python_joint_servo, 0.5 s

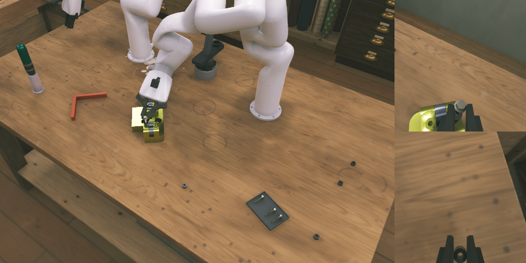R joints 6 -34 -102 145 -19 27 -70, 120 -741 68, 41 -8 -91, -20 -98 0, 15. L joints 4 25 59 138 -97 77 163, 423 34 101, 85 23 -48, 39 -89 25, 13. Camera 1063 694 947, -57 -39 -72, -57 82 1
right.servo_j([0.112, -0.599, -1.775, 2.523, -0.336, 0.472, -1.213])
right.gripper.move(0.015)
left.servo_j([0.077, 0.436, 1.032, 2.413, -1.690, 1.349, 2.849])
left.gripper.move(0.013)

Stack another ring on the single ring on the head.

right.gripper.move(0.008)
left.servo_j([0.084, 0.445, 1.026, 2.414, -1.695, 1.355, 2.857])
left.gripper.move(0.007)
